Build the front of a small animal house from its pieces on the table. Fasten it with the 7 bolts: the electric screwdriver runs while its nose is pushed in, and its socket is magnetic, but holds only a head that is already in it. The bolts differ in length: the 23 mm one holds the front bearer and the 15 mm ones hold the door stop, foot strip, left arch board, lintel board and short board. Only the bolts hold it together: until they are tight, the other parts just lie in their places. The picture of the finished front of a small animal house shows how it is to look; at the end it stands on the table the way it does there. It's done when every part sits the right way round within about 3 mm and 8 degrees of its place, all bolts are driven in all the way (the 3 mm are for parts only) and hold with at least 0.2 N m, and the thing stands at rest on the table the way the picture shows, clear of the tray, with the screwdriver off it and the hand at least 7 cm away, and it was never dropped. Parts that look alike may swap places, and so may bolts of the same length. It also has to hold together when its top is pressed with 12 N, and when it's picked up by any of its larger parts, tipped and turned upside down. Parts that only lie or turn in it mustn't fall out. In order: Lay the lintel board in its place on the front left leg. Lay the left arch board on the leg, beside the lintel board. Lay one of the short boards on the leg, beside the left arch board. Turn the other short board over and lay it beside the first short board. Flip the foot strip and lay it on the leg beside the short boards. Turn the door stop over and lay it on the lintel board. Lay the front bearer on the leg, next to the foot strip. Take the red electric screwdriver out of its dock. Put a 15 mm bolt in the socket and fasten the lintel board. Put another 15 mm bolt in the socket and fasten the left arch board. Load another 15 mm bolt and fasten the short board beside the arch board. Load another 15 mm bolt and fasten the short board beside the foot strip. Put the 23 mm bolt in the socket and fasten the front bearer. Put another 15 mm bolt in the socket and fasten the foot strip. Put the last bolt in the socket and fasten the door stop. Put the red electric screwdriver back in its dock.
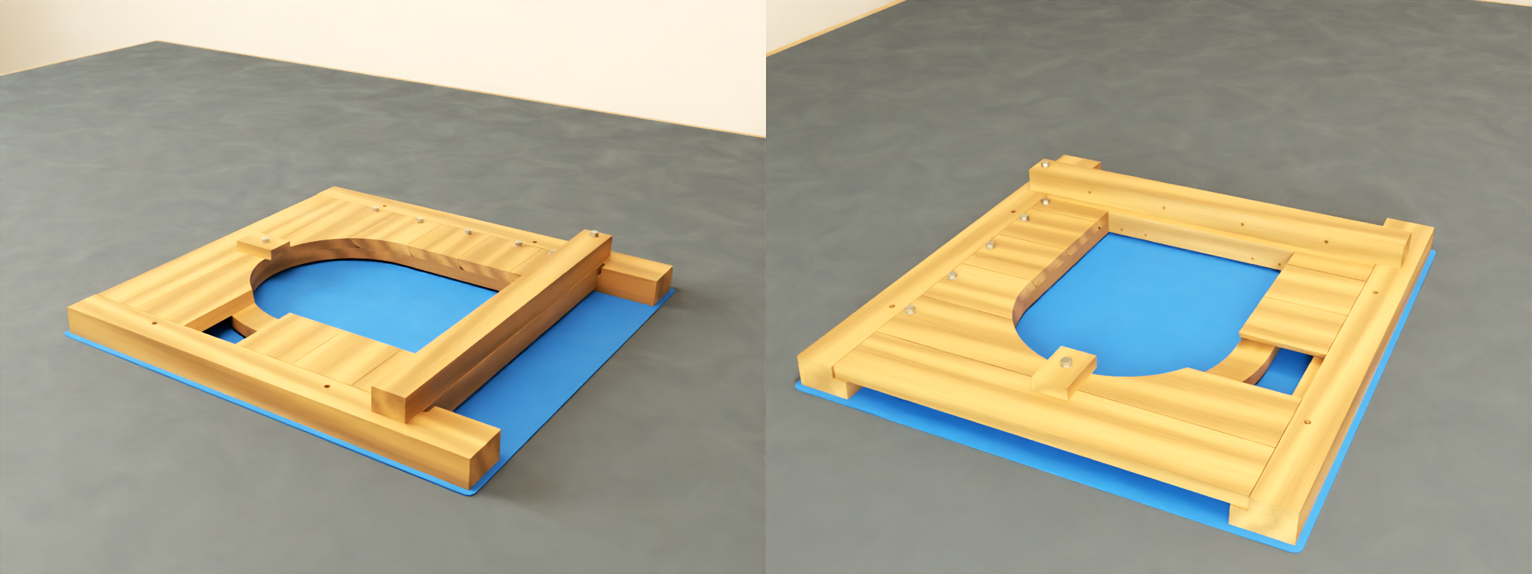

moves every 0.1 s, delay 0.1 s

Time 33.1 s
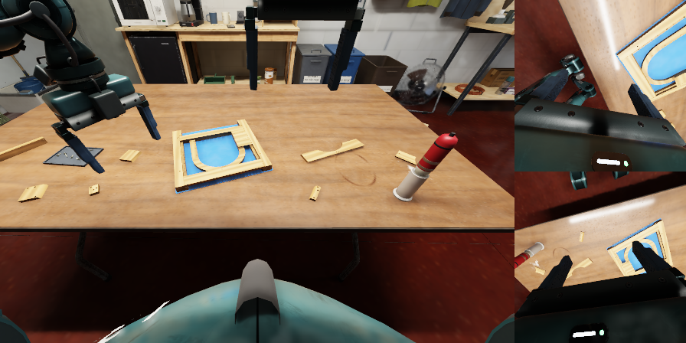C544 R517527321499600499400499500110e582496291 L439560322506600498554498584110e383512270 E500544

L497499502501498503500
L498499501501498502500
hold
hold
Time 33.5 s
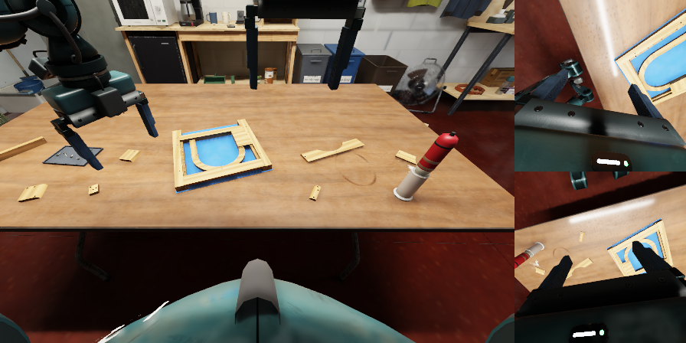C544 R517527321499600499400499500110e582496291 L438559323500600500551500586110e385509270 E500544

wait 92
B503497500
B507491500
B513485500
L501500501 B517480500
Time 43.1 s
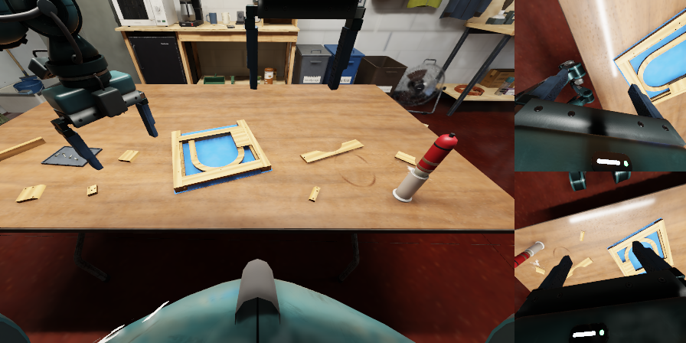C544 R517527321500600499400500500110e582496291 L438559323500600500551499586110e385509270 E500544

B521476500
B524472499
B527469499
B530467500
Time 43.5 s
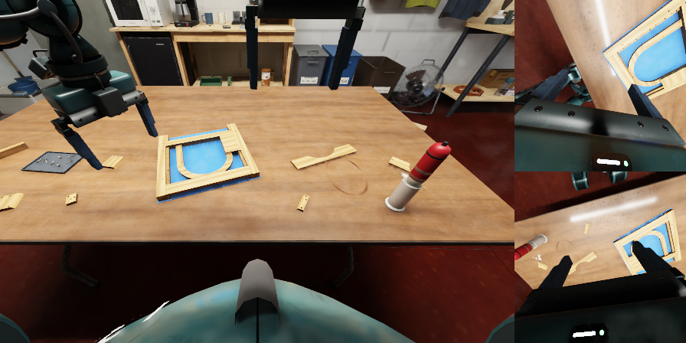C544 R517527321500600499400500500110e582496291 L438559323500600500551499586110e385509270 E500544

B531465500
B531464500
B531464500
B530466500
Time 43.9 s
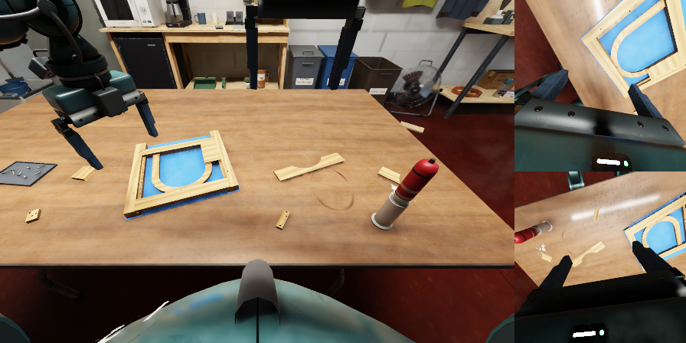C544 R517527321499600499400499500110e582496291 L438559323500600500551500586110e385509270 E500544

B528468499
B525471499
B522475500
B518479500
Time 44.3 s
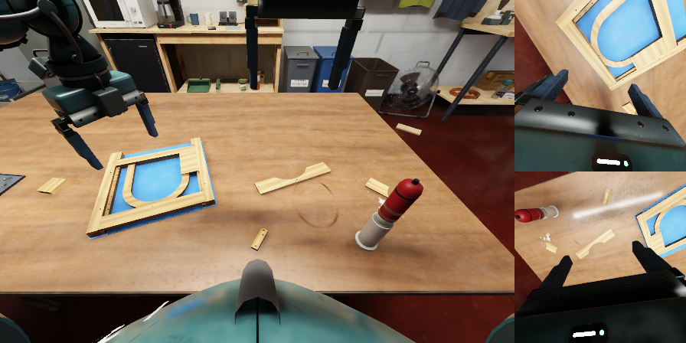C544 R517527321499600499400499500110e582496291 L438559323500600500551500586110e385509270 E500544

B514484500
B509489500
B504495500
hold
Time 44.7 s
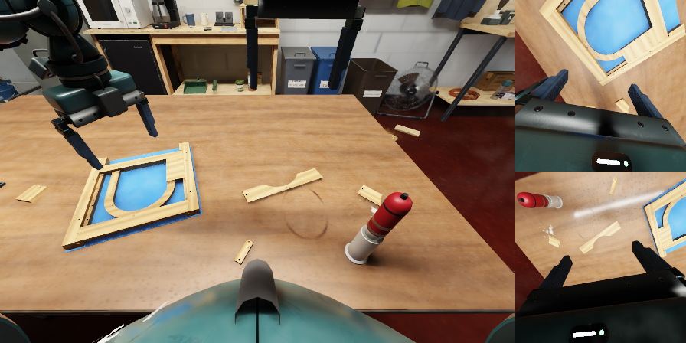C544 R517527321499600499400499500110e581496291 L438559323500600500551500586110e385509270 E500544

hold
hold
hold
hold
hold
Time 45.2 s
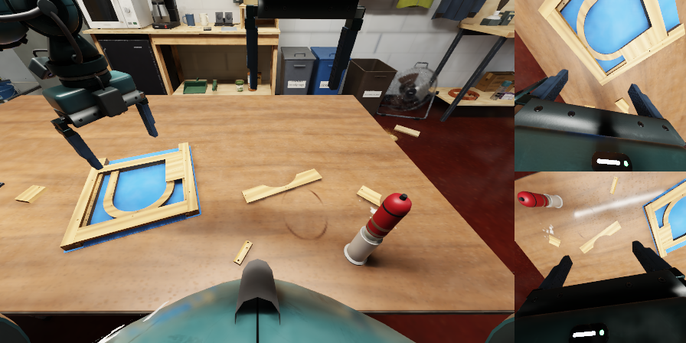C544 R517527321499600499400499500110e582496291 L438559323500600500551500586110e385509270 E500544

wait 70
R503502499 L504502501500499500500
R507506498e508499496 L510504501500497500492
R514511497 L520508503500494500500
R521516495 L529512505500491500484
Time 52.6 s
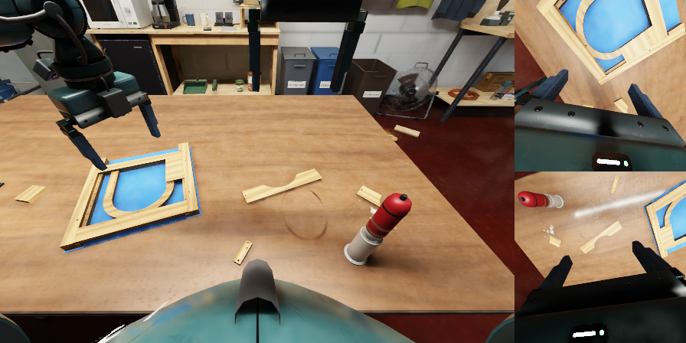C544 R518528321500600499400500500110e583496290 L440560323500600500549500587109e386509271 E500544

R527520494 L537515506500489500500
R531523494 L542517507500487500491e527492525
R532524494 L544518507500486500500
R533524494e532514487 L544518507500486500492
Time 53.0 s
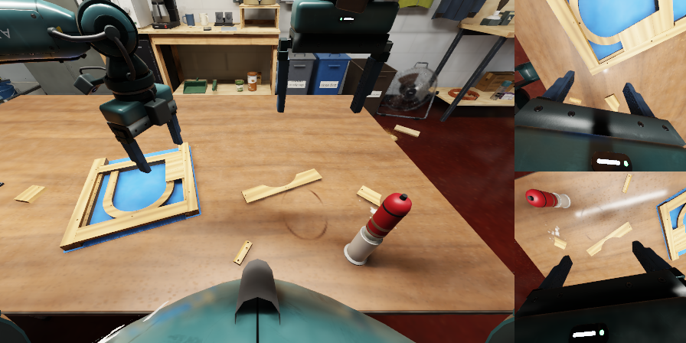C544 R529536318499600500400499500110e596501288 L455566325500600500534500594085e395506281 E500544

R532524494 L544517506500486499500
R531524494 L544517506500487499491
R532525495 L543517507501487500500
R533525496 L543517507501486500491e540500519
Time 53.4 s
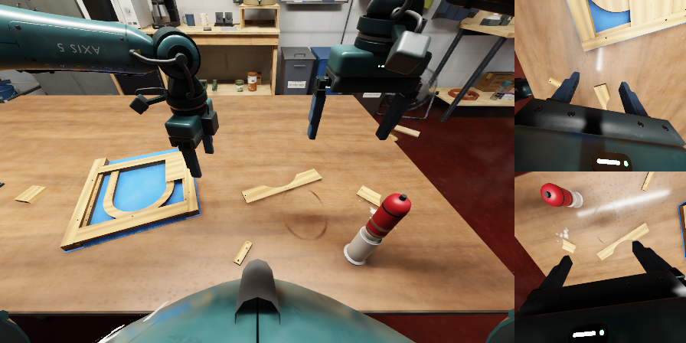C544 R543547316499600500400499500110e609508282 L474574328500600500513500599068e410506292 E500544

R533524496 L545518508500486499500
R533523496 L546518509500487499492
R533523495 L545518508500487500500
R533524493e521516474 L543516507501487500492
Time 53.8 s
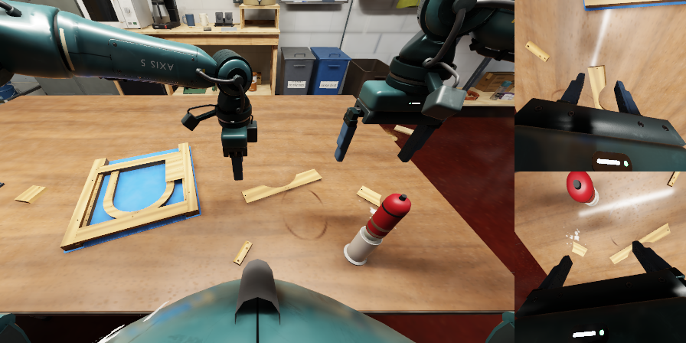C544 R558558314499600500400499500110e620517274 L494582332500600500492500600051e429508300 E500544

R533525492 L543516507501487500500e543509507
R532524493 L543517507500487500493
R532524494 L539518506500488499500
R532524494 L531520505501490499500
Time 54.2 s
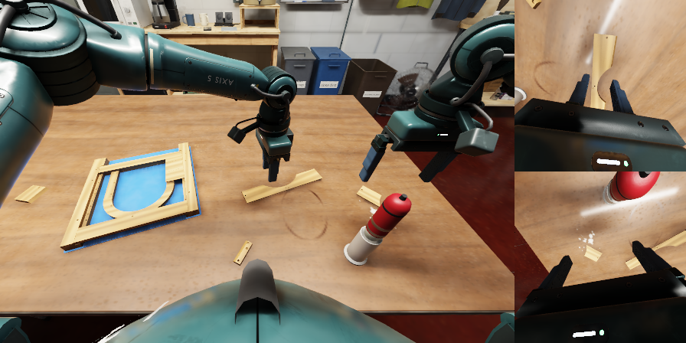C544 R572569311499600500400499500110e629524262 L513589335499600500473500596036e449513304 E500544

R529521494 L520518504501494500500
R525518495 L511516501500497500500
R518512496 L504512501
R511507497 L501507501
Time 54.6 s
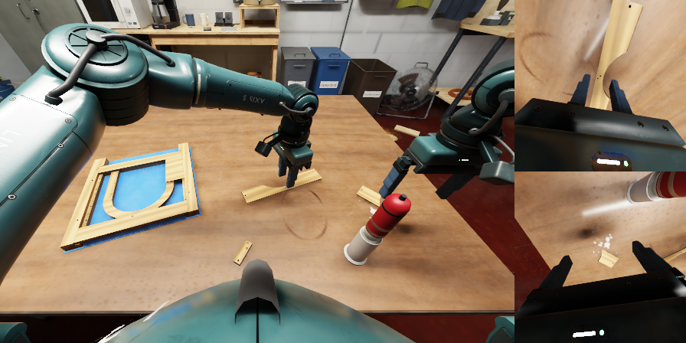C544 R585578308499600500400499500110e634531251 L523597336499600500463500593036e459519305 E500544

R505503499 L500503501501500500500
hold
hold
hold
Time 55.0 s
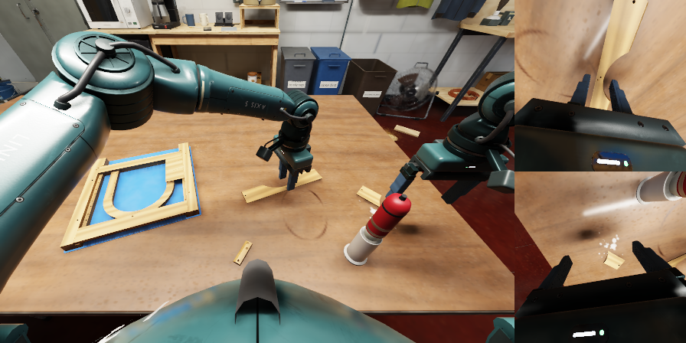C544 R588580308499600500400499500110e635532249 L523599336499600501462499593036e459520305 E500544

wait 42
L501503500
L501506501
L501509501
L500510500
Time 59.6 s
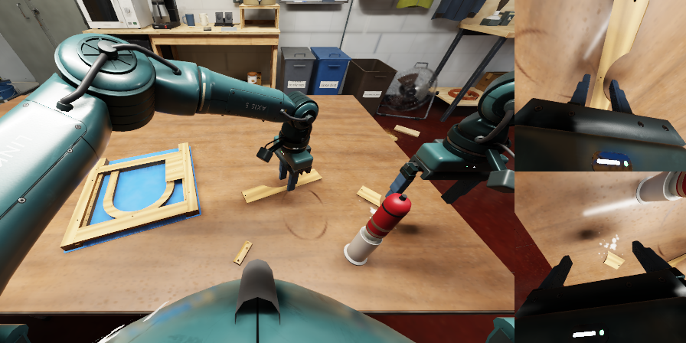C544 R588580308499600500400499500110e635532249 L523600337499600501462499593036e460521305 E500544

L500510500
L501508500
L501506500
L500503500
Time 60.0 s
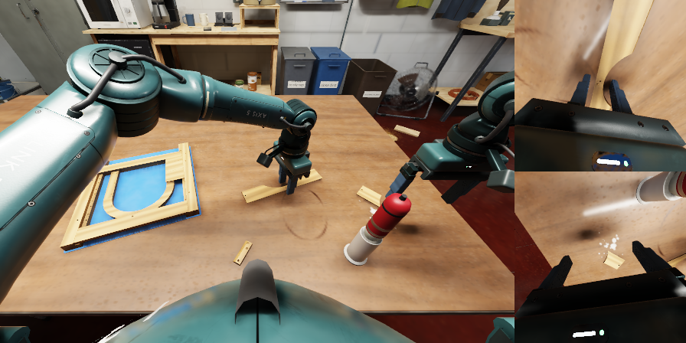C544 R588580308499600500400499500110e635532249 L524604337499600501462499593036e461523305 E500544

hold
L500500500500500500496
hold
L500500500500500500496
